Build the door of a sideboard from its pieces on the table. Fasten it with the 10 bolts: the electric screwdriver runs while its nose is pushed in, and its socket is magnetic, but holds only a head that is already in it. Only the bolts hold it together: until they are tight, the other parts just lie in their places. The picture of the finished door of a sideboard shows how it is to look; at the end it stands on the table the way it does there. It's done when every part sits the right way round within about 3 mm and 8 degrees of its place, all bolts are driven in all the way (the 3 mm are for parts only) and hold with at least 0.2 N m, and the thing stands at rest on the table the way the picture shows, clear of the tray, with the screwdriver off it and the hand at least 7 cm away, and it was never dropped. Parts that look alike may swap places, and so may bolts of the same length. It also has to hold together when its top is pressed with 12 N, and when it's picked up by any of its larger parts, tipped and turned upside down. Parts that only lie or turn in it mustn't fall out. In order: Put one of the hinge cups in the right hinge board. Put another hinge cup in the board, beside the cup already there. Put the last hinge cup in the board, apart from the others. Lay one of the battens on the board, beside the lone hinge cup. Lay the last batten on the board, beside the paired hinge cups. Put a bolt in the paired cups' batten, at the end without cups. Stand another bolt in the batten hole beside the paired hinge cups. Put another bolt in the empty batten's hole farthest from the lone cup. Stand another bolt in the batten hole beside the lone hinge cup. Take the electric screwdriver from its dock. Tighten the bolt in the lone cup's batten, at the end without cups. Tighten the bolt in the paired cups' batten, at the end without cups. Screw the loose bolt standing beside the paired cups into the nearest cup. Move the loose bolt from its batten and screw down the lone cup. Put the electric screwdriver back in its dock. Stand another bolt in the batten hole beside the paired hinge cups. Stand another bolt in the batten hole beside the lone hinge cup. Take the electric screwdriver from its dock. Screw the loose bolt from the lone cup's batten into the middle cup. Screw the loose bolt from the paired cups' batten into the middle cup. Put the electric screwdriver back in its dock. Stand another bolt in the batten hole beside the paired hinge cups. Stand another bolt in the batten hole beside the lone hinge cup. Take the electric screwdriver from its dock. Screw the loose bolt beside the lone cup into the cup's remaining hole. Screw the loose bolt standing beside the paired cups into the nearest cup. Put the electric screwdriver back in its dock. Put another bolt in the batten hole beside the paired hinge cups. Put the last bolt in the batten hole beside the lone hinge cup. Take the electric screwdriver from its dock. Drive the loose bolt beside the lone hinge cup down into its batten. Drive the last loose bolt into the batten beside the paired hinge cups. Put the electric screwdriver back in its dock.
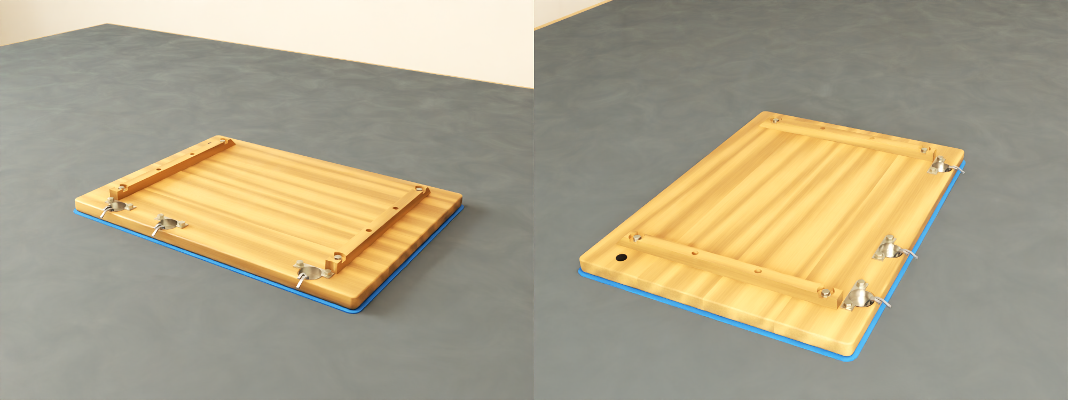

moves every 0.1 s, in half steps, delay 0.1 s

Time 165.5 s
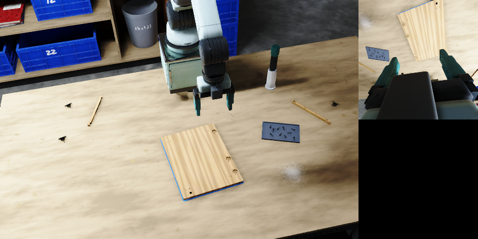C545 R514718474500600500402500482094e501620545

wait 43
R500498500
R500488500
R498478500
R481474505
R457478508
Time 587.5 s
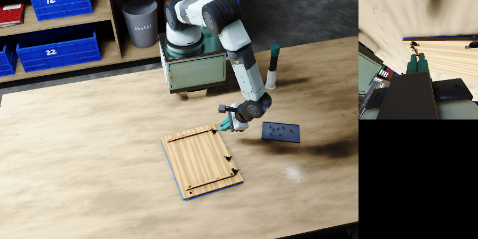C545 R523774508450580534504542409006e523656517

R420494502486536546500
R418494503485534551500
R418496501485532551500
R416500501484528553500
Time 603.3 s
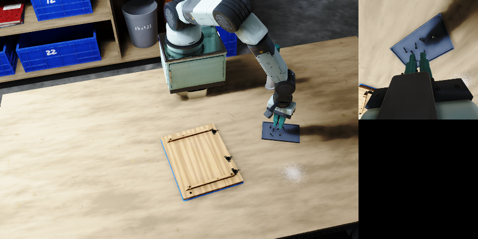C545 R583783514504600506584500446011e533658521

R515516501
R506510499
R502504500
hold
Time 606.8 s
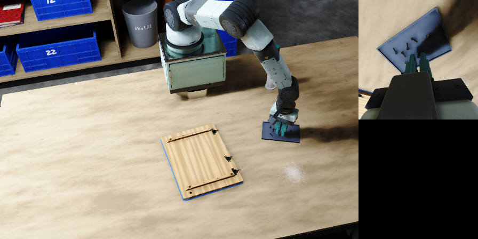C545 R583789510501600501585500447011e538663522

R497510497
hold
hold
R500500500498500500489
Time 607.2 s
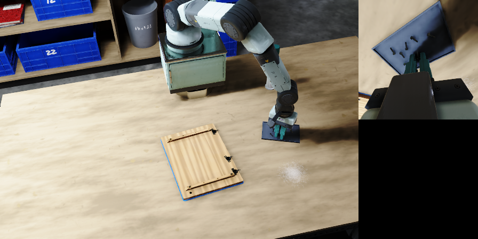C545 R582792509500600500585500448011e538665521

hold
R500500500
hold
hold
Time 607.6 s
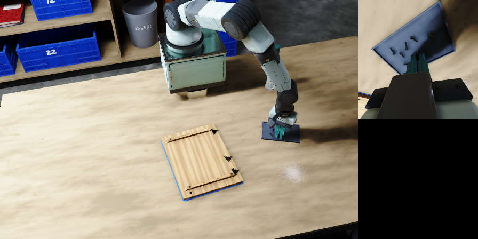C545 R582792509500600499585500448006e539665522

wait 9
R500498502
R501494504
R501496506
R502500508
R501504506
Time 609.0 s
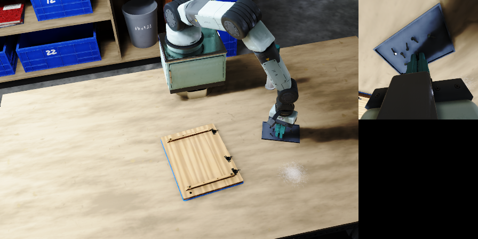C545 R583791509500600499585500448006e539664522

R500504502
hold
R500502500502500500514
R500500500502500501504
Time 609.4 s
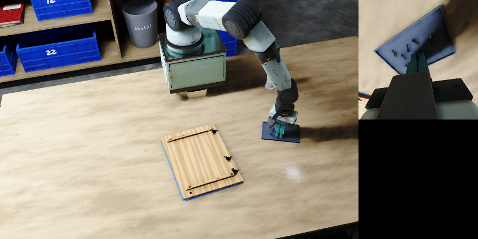C545 R583792510500600500585500448006e540665522

R500500500
R500500502500500500500
hold
R500500500
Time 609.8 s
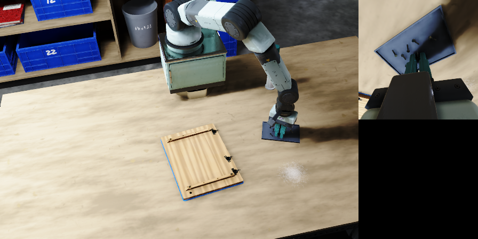C545 R583792510500600500585500448010e539665522

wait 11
R500498498
R500496498501500498500
R497496497505502497500
R494498493509504494500
R494502493509504496500
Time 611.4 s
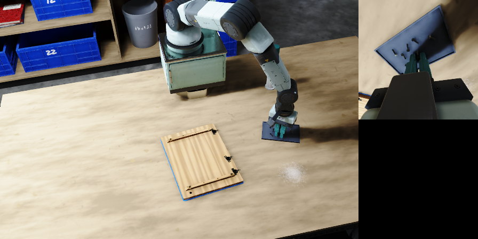C545 R582791510502600503585500447010e536666519

R497504497
hold
R500500498500500498500
R500500500500500498490
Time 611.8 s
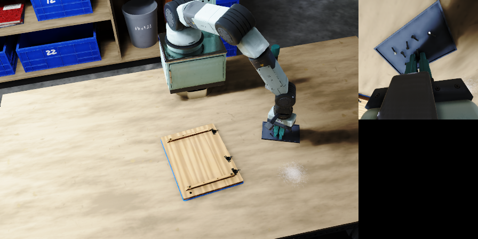C545 R582792509503600506584501446010e534667518

hold
hold
hold
hold
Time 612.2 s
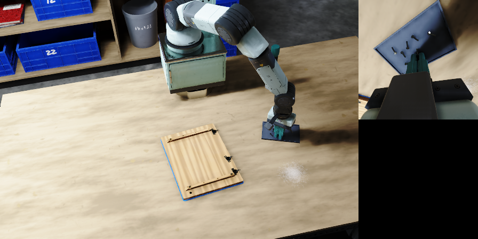C545 R582792509504600506584500446006e534667518

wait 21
R500492500
R498482500
R490466500500502500500
R476456502500504500500
R453454503496510509500
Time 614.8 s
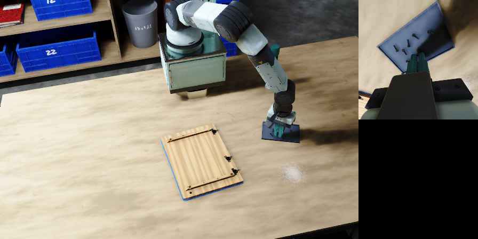C545 R581788509504600506584500445006e532663518

R426458507490518521500
R406462510481524533500
R396468510471526544500
R396476510464524549500
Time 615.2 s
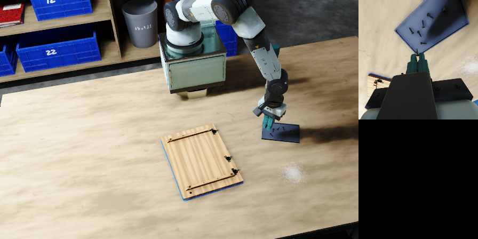C545 R567779510492600499576506436006e533650526

R398480510460522550500
R402484511460520550500
R406486512459518551500
R404492512455516552500
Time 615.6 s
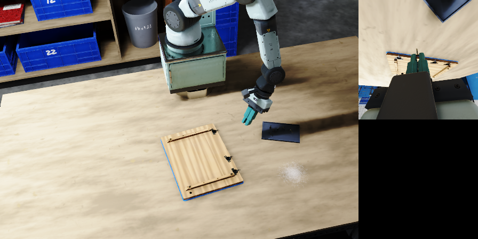C545 R546774513457588478562511422006e549646543

R407498514454514550500
R411502515456510547500
R415508514460506546500
R424514510466502541500
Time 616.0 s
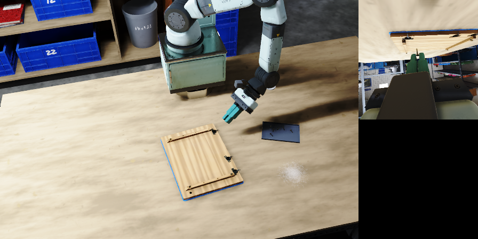C545 R526773516428557461550504414006e567660557

R438520508475500535500
R454526507485500524500
R466530506
R482524502
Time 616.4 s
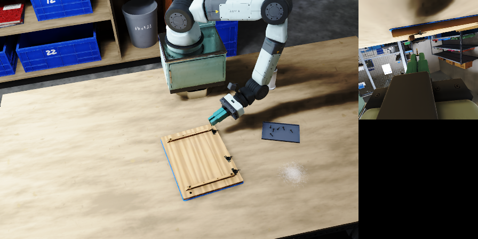C545 R513777517416529453549500413006e576682562

R492516502500500500500
R498508500
R500504500
hold
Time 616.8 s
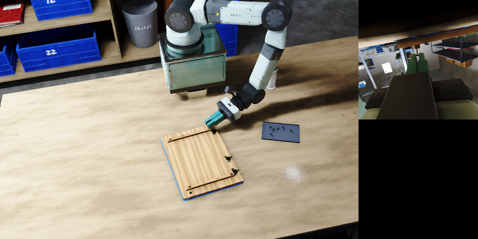C545 R510781518416527453549500413006e577687562

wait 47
R502502500
R502504500
R500504500
R500504500
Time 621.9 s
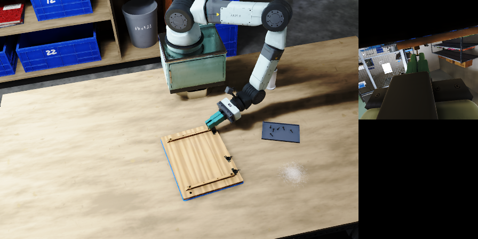C545 R511782518416528453549500413006e577687562

R500504500
R500504500
hold
R500502500
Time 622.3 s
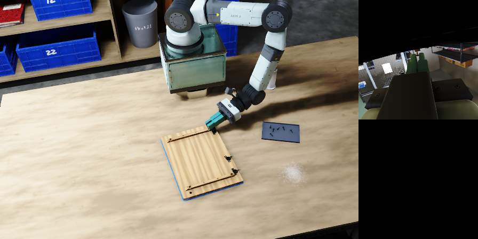C545 R511782518416528453549500413006e577688562

hold
R500502500
R500502500
R500502500
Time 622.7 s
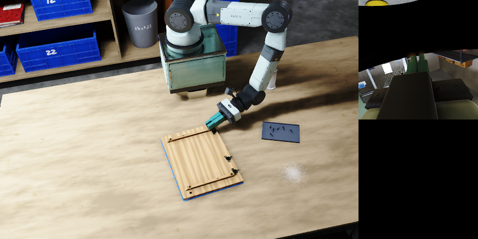C545 R511783518416528453549500413006e577689562

R500502500
R500502500
R500502500
R500502500
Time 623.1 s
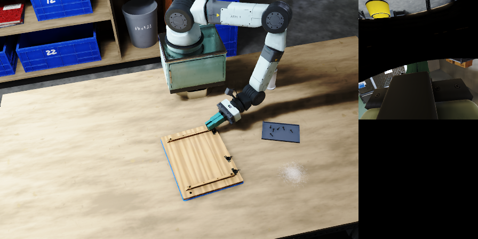C545 R511783518416528453549500413006e577689562

R500502500
R500502500
R500502500
R500502500
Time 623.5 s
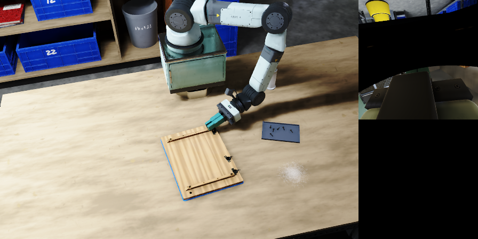C545 R511784518416528453549500413006e577689562

R500502500
R500502500
R500502500
hold
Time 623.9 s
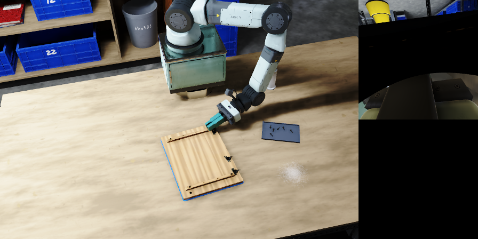C545 R511784518416528453549500413006e577690562

R500502500
hold
hold
hold
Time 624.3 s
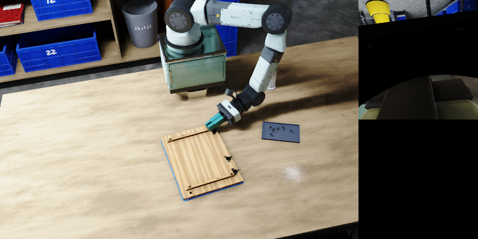C545 R511784518416527453549500413006e577690562

hold
Re494496485
hold
hold
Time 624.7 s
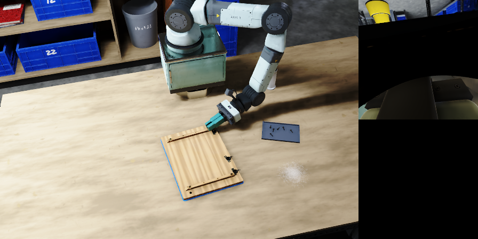C545 R511784518416527453549500413006e577690561

R500500500
hold
hold
R500500500500500500515
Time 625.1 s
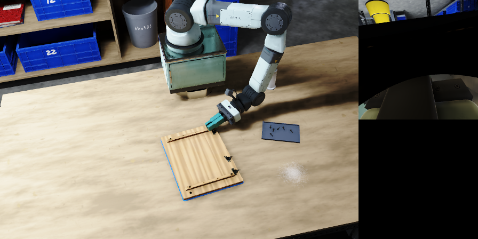C545 R511784518416528453549500413006e577689560

R500500500500500500512
hold
hold
hold
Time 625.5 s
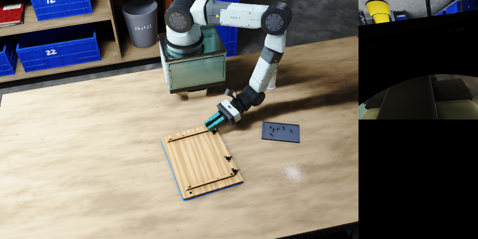C545 R511784518416528453549500413018e577689560

hold
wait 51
R502494501
R505482503
R514468507
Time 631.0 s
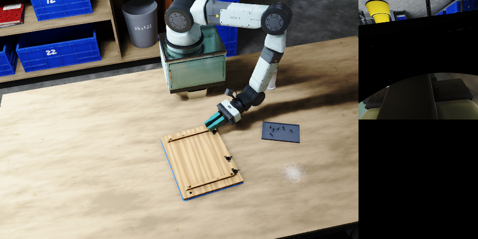C545 R511784518416528453549500413018e577689560

R524458513501500498500
R538446522506500488500
R549440532513500478540
R559436540517500469540
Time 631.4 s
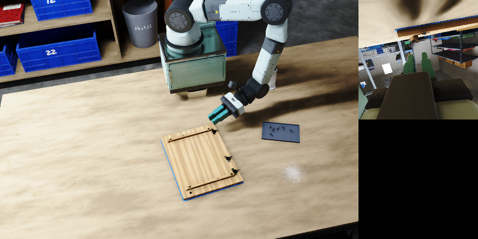C545 R516775521417532453549500413018e575677562

R563436543518502465540
R568438546520502462536
R571444549520502462500
R572446551520502462500
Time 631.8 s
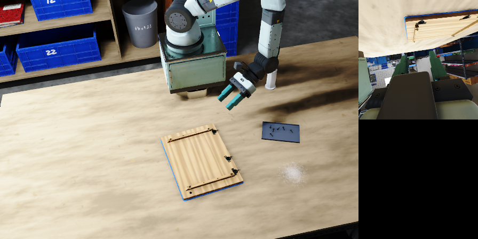C545 R529762530429557459549499413057e563648566

R576446552520502462500
R576448554522502462500
R575452556522502462500
R571456559520502462500
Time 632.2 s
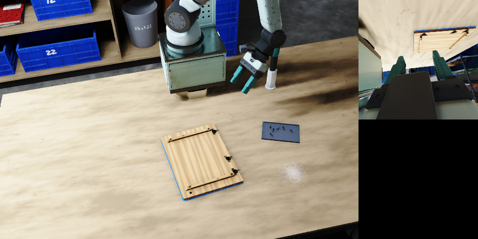C545 R545750541447579470548498412064e546628569

R568460564520504464500
R571460566520504464500
R573460567520502464500
R574460569520502464500
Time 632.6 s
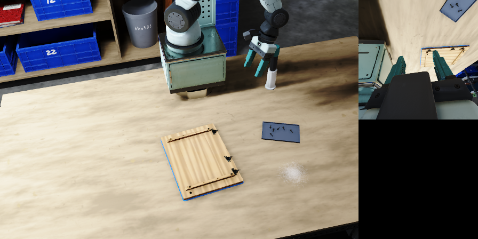C545 R559741554470594483546498411064e532618573

R572464569519504467500
R570468572516504472500
R566474573515502476500
R560480570511502485500
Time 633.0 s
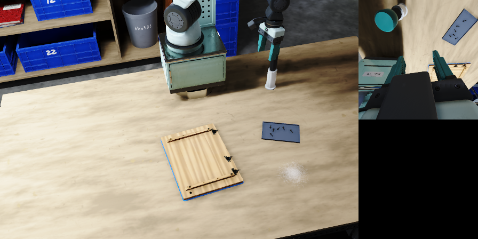C545 R575733568493600495544499410064e525614577

R551486560
R541492550501502498500
R532496542
R523500529
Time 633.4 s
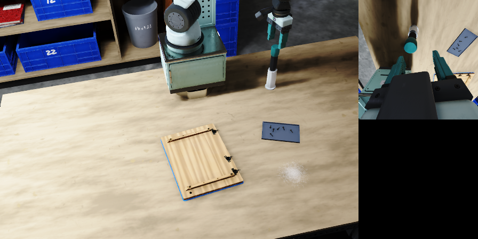C545 R585730581500600500543500410064e527614579

R512502518
R506502509
hold
hold
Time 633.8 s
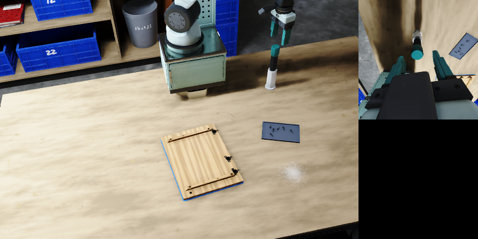C545 R589730586500600500542500409064e529615580

hold
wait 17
R500504500
R498514499
R494528499
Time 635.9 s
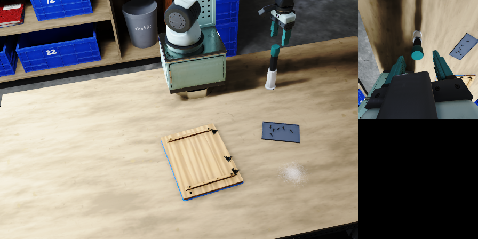C545 R589731586500600500542500409064e530615580

R492542502
R492550502
R492556500
R491556498
